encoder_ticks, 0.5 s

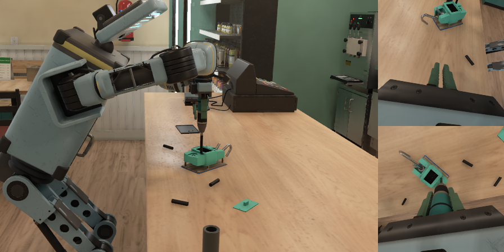R joints 138 22 -97 98 -75 87 -106, 489 -59 220, 2 0 -100, 1 -100 0, 36. L joints 92 67 -64 90 123 -75 105, 513 316 120, 0 -71 -70, -100 0 0, 10. Torso joints 365. Base. Camera 293 -1575 578, 9 96 -26, 100 -9 2
3622,2297,943,3166,1200,3038,847,36,3096,2806,1315,3072,3448,1196,3239,10,365,0,0,2048

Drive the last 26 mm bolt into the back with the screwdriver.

3619,2296,941,3162,1202,3041,845,0,3096,2806,1315,3072,3448,1196,3240,10,365,0,0,2048
